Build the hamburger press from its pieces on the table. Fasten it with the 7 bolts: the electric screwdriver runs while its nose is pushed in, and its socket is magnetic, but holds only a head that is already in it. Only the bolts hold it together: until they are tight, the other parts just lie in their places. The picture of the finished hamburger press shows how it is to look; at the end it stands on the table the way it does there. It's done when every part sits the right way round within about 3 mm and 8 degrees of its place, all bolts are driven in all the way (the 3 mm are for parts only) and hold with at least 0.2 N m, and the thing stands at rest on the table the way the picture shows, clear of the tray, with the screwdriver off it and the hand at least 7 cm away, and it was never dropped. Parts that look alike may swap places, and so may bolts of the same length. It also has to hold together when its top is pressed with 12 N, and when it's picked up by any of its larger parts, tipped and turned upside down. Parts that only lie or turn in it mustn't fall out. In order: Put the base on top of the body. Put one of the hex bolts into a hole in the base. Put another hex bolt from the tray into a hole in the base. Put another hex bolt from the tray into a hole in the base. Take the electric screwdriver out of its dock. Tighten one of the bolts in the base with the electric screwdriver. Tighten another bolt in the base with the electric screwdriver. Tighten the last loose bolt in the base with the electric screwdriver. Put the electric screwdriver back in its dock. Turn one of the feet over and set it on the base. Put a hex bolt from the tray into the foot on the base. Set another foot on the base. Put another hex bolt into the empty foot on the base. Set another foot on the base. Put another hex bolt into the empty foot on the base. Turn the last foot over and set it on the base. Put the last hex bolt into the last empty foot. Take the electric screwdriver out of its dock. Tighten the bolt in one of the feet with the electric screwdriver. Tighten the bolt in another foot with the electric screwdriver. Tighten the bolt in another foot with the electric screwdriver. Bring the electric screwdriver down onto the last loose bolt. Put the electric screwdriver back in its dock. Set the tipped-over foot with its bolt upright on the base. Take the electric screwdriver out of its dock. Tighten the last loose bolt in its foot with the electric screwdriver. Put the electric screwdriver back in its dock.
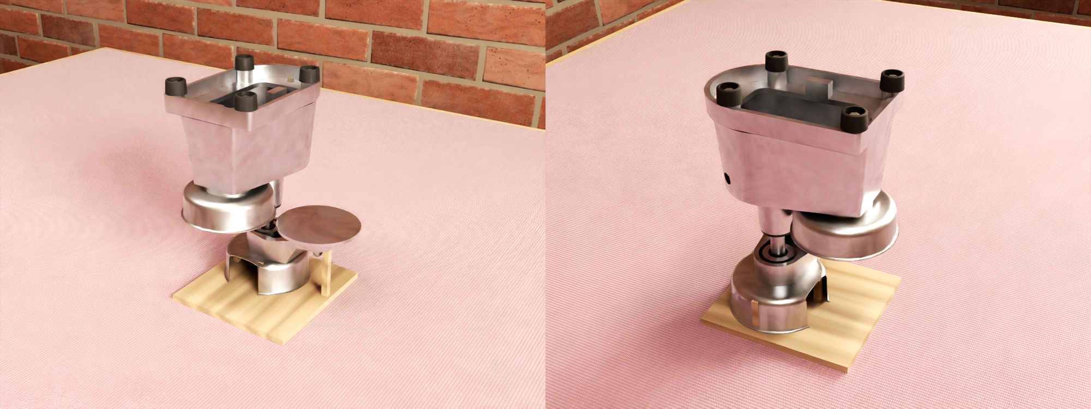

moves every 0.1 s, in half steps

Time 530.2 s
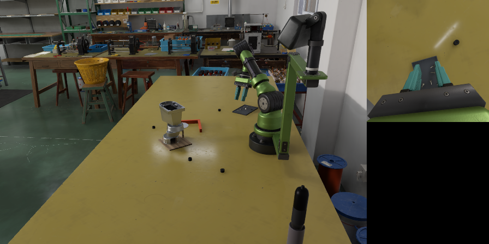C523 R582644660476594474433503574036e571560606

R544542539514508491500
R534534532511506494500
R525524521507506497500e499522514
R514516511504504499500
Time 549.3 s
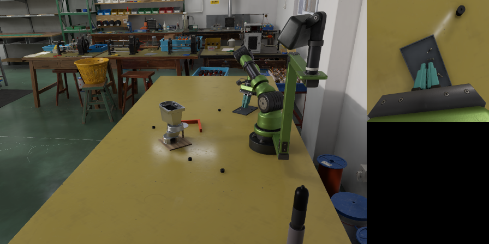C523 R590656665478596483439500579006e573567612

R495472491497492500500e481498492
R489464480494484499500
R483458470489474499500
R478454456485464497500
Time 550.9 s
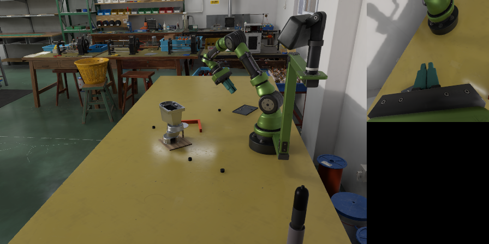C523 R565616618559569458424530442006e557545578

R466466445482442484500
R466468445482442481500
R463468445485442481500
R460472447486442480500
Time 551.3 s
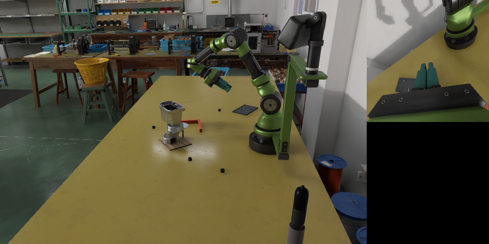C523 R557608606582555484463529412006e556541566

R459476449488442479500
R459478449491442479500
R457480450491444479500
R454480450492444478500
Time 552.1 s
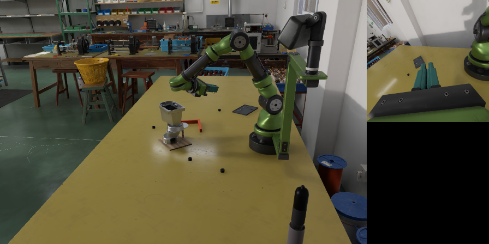C523 R537601585580529553550519415006e555539544

R447492447504442479500
R444492447506440479500
R442494444508440481500
R441498443509442482500
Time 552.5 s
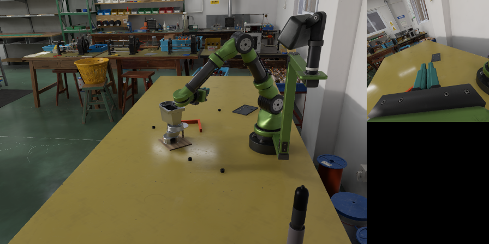C523 R523599571546514588587510453006e555541534

R442500441510442484500
R443502443513444487500
R446504446514448489500
R454504452511456491500
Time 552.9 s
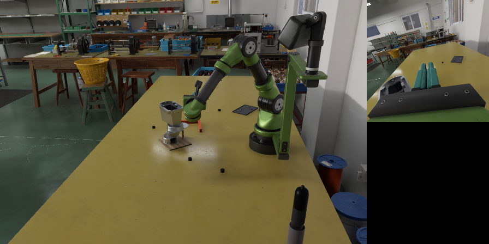C523 R511599558507502600600503493006e556543525

R464504462508466494500
R476504476506476495500
R486502486503486497500
R494502492502494499500
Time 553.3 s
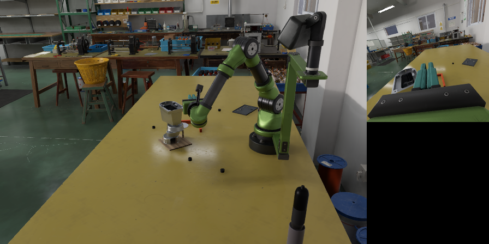C523 R507600553492498600600500508006e557543522

hold
hold
hold
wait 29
R494500499
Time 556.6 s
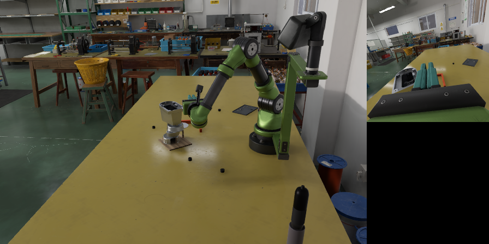C523 R506600553491498600600500509006e557544522

R489500499
R480502498
R466504496
R452504495
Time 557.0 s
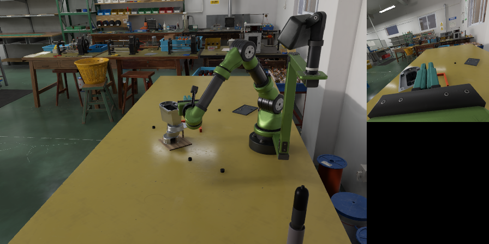C523 R500601552492498600600500508006e554546521

R442506492500498500500
R440508492
R444508494
R455510495
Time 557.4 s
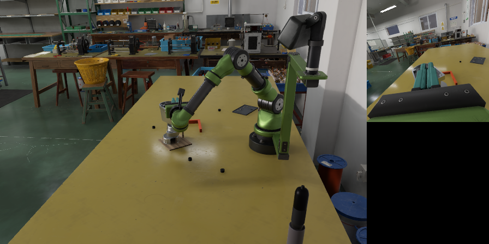C523 R489602551491498600600500509006e547552518

R469514497
R482516497
R492518499
R497516500
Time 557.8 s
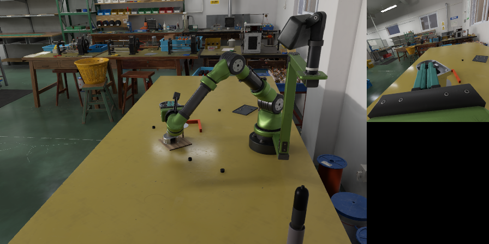C523 R484606551491498600600500509006e544556516

R500510500
R500506500
hold
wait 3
Re524504460
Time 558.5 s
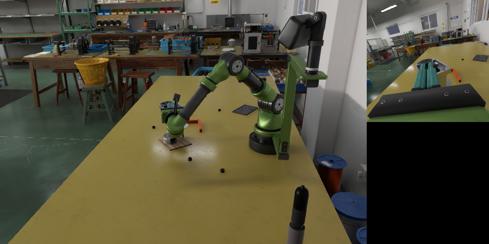C523 R484607551491498600600500509006e543557516

Re524506460
hold
R500500497498500501500
hold
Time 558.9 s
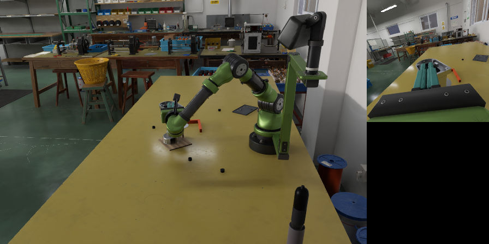C523 R484607551491498600600500509006e546558511

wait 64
R502500499
hold
hold
hold
hold
hold
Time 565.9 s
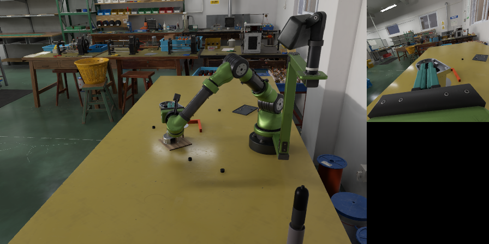C523 R484607550491498600600500509006e546558511

Re508502488
hold
hold
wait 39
R500500500502500499500
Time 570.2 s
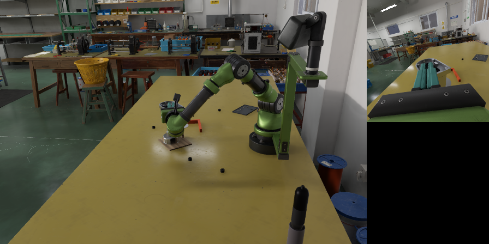C523 R484607550491498600600500509006e547558510

R500500500503500497500
R500502500
R500502500500500497500
R500504500
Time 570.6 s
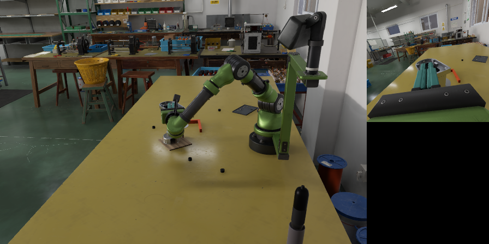C523 R484607550491497600600498509006e547558509

R500504500
R500504500
R500504500500500500500
hold
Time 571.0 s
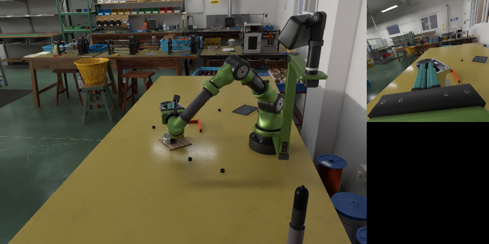C523 R484608550491496600600498509006e546559509

hold
hold
hold
Re511508478
hold
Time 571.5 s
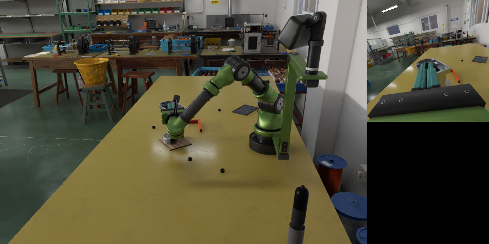C523 R484608550491497600600498509006e547560507

hold
hold
hold
hold
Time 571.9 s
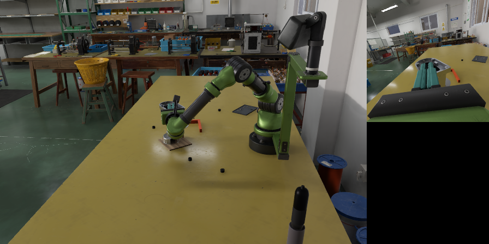C523 R484608550491497600600498509006e548560506

hold
hold
hold
hold
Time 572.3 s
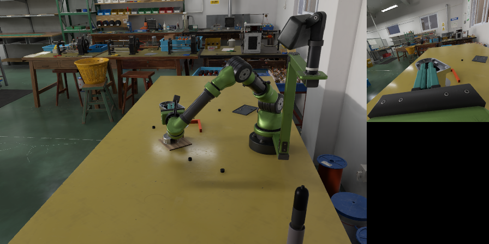C523 R484608550491497600600498509006e548560506

hold
hold
hold
hold
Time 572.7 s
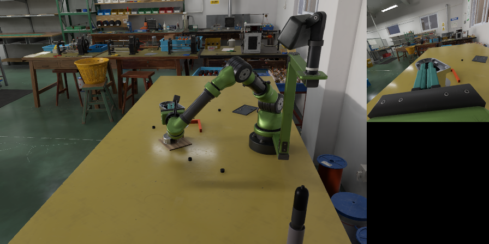C523 R484608550491497600600498509006e548560506

hold
hold
hold
hold
hold
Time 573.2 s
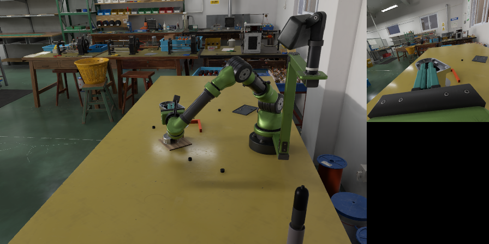C523 R484608550491497600600498509006e548560506

hold
hold
R500502500500500500514
R500502500500500500507
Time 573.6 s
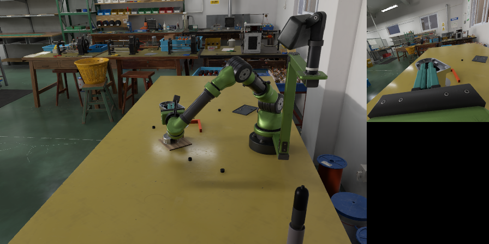C523 R484608550491497600600498509006e548560506

R500500500
hold
hold
hold
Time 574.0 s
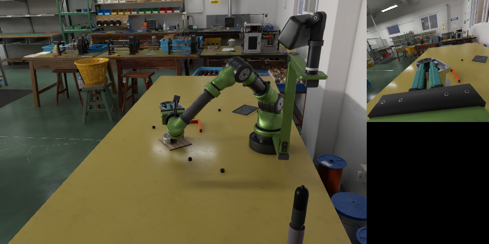C523 R484608550491497600600498509013e548560506

hold
hold
hold
hold
